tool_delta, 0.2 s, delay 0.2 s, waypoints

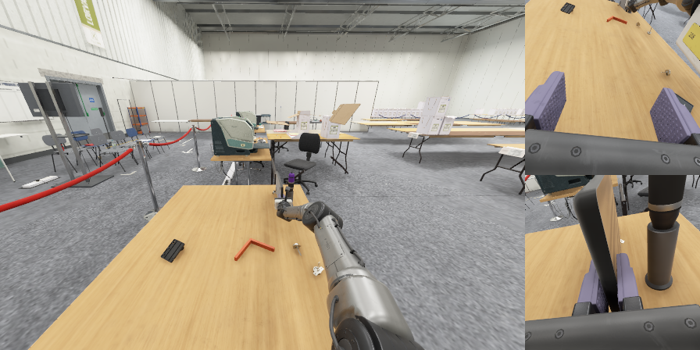R 116 524 939, -3 4 100, 100 0 3, 13. L -271 405 -369, 17 9 98, 98 -7 -17, 94. Base. Head -80 22. Camera 1384, 0 37 93, 100 0 0

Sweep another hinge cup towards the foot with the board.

R501504502505500500487 L500500500 B499500500 E500504
